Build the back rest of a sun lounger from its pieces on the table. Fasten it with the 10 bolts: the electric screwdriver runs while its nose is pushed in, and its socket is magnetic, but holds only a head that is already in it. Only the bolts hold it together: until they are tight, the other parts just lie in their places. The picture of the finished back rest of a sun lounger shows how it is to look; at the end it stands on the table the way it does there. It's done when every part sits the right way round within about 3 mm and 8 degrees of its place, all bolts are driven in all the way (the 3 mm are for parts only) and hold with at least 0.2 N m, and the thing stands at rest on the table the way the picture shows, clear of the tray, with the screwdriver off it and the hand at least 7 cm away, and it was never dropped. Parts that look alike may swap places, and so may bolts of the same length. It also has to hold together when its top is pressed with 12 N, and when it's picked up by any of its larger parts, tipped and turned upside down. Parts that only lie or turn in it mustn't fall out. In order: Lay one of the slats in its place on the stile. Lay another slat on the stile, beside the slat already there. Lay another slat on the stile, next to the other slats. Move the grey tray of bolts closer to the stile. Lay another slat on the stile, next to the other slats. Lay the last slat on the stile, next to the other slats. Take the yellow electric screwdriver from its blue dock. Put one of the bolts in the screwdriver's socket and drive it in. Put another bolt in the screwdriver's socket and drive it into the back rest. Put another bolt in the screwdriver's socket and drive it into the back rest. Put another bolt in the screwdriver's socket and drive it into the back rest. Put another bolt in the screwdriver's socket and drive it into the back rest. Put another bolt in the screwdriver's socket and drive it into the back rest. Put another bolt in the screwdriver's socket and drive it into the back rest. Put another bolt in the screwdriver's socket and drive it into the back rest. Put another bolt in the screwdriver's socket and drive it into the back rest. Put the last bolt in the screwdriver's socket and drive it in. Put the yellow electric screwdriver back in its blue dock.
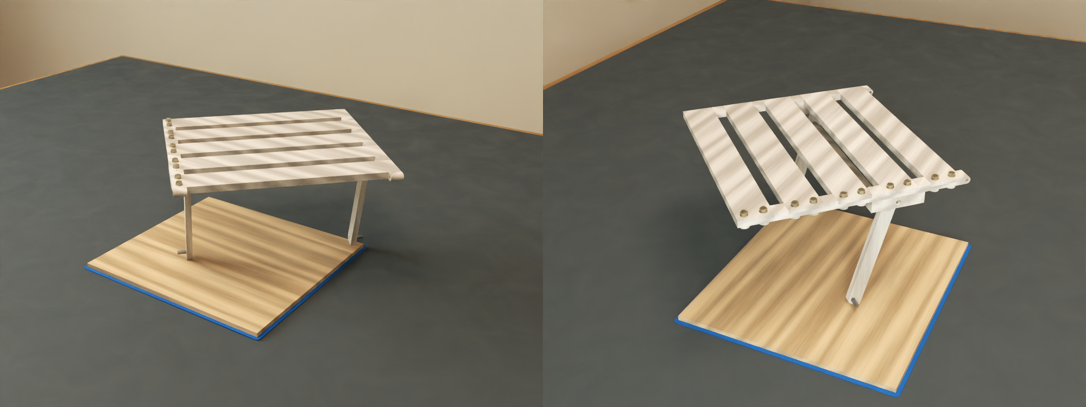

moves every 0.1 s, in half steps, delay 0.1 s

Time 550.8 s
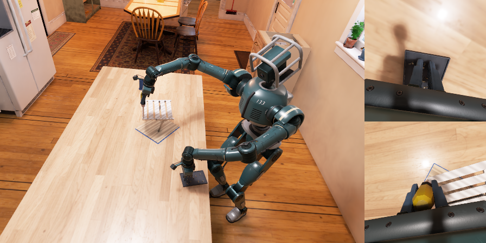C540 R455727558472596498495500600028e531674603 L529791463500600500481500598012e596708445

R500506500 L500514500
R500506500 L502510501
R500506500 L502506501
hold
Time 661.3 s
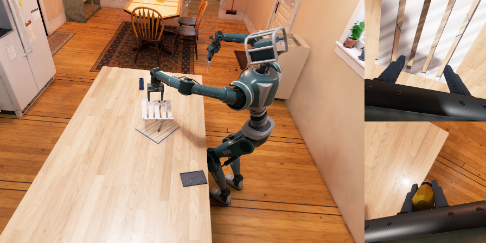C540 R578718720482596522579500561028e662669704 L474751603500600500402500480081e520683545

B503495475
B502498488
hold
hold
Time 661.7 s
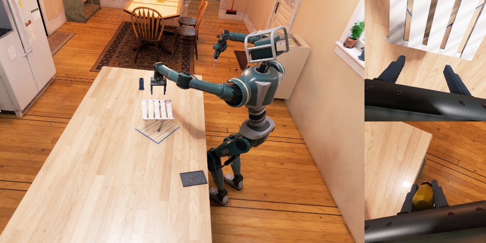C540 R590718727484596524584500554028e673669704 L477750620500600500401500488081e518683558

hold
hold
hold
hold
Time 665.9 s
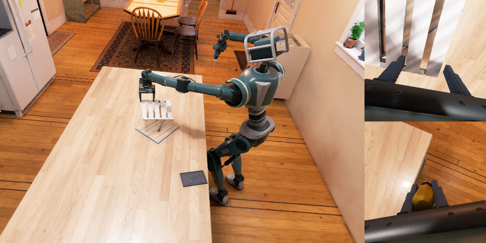C540 R590718727484596524584500555028e673669704 L458758605500600500401500488081e517691559

hold
hold
hold
hold
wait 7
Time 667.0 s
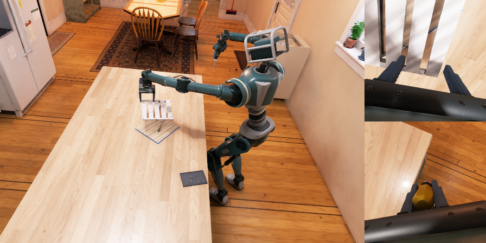C540 R590718727484596524584500555028e673669704 L458758605500600500401500488081e517691559

hold
hold
hold
hold
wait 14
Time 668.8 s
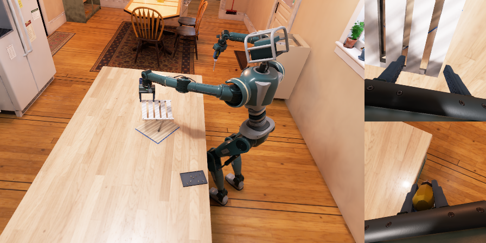C540 R590718727484596524584500555028e673669704 L458758605500600500401500488081e517691559

hold
hold
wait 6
L501502498
L503506499
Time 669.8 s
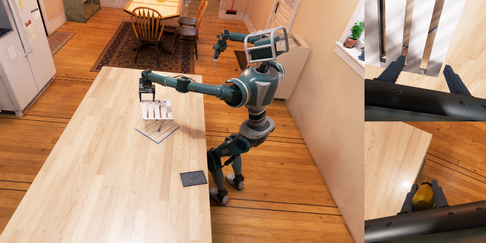C540 R590718727484596524584500555028e673669704 L458758605500600500401500488081e517691559

L503510499
L500512500
L500510500
L500508500
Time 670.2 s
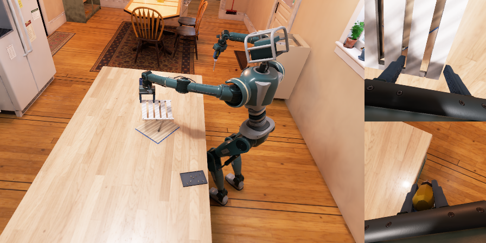C540 R590718727484596524584500555028e673669704 L459760605500600500401500488081e517692559

L500508500
L500506500
L500504500
hold
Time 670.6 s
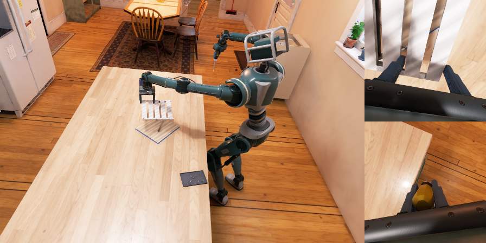C540 R590718727484596524584500555028e673669704 L459762604500600500401500488081e517692560

hold
hold
hold
hold
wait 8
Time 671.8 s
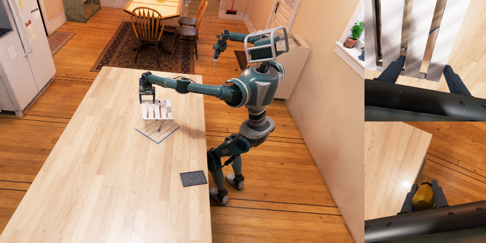C540 R590718727484596524584500555028e673669704 L459762604500600500401500488081e517692560

hold
hold
hold
hold
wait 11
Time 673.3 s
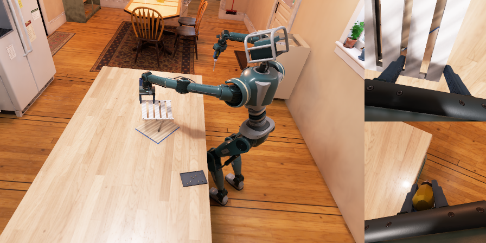C540 R590718727484596524584500555028e673669704 L459762604500600500401500488081e517692560

hold
hold
hold
hold
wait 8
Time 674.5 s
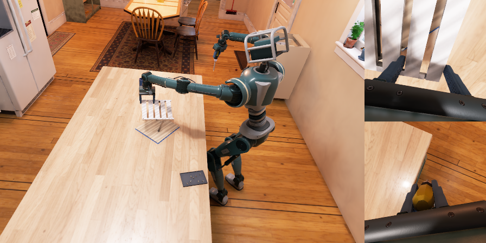C540 R590718727484596524584500555028e673669704 L459762604500600500401500488081e517692560

hold
hold
hold
hold
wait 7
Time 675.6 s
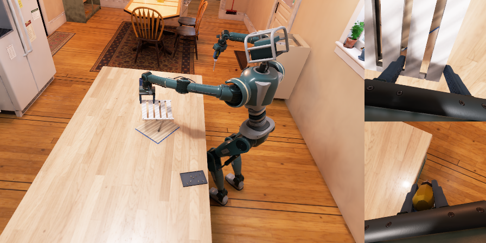C540 R590718727484596524584500555028e673669704 L459762604500600500401500488081e517692560

hold
hold
hold
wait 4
L502500501500500500485
